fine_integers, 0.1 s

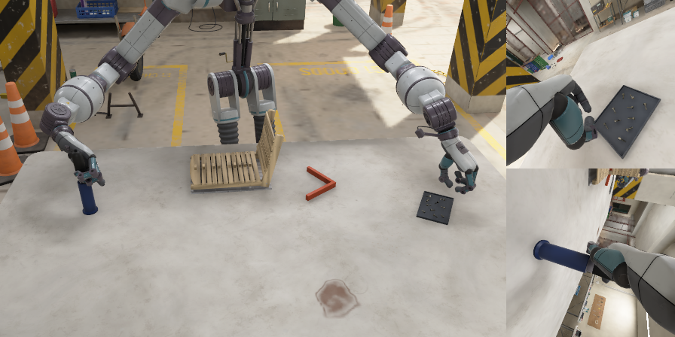R 403 -775 133, 77 -49 -41, 52 85 -4, 0, tips 71 123 96, 33 83 115, 7 72 112. L 830 338 50, 1 0 -100, -97 -24 -1, 2, tips 24 -42 133, 27 -74 135, 9 -54 93. Base. Camera 1711 -815 966, -75 37 -54, 44 90 0
40315,-77477,13292,5201,19422,-3933,0,7102,12317,9642,3266,8254,11509,651,7205,11193,83035,33759,4962,-24737,19316,-114,167,2365,-4232,13305,2663,-7444,13510,890,-5436,9335,0,0,0

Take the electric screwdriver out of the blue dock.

40366,-77378,13093,5111,19436,-3899,0,7083,12307,9648,3266,7854,11209,751,6906,10793,83017,33728,5033,-24731,19311,-120,178,2351,-4221,13311,2642,-7440,13510,890,-5442,9345,10,0,0
